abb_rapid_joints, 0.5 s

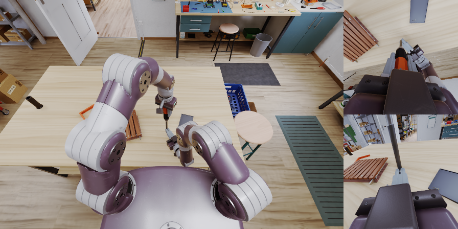R joints -31 76 56 61 0 -97 0, 441 38 881, 85 51 -12, 51 -86 0, 2. L joints -21 26 29 86 -1 39 -4, 454 41 1069, -1 1 -100, -43 -90 -1, 31. Torso joints 851. Base. Camera 14 2 1714, 55 1 -83, 2 -100 0
T_ROB_R: MoveAbsJ [-30.9,75.6,56.4,61.4,-0.4,-96.7,0.0], vmax, fine, tool0;
T_ROB_R: g_MoveTo 1.9;
T_ROB_L: MoveAbsJ [-20.8,25.9,28.7,86.0,-0.6,39.2,-4.3], vmax, fine, tool0;
T_ROB_L: g_MoveTo 30.7;
Set_torso [851.0];
Set_base [0.0,0.0,0.0];

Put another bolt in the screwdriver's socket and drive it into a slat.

T_ROB_R: MoveAbsJ [-30.9,75.8,56.3,61.2,-0.3,-96.6,0.0], vmax, fine, tool0;
T_ROB_R: g_MoveTo 19.9;
T_ROB_L: MoveAbsJ [-20.8,25.5,28.6,86.1,-0.7,39.2,-4.2], vmax, fine, tool0;
T_ROB_L: g_MoveTo 0.0;
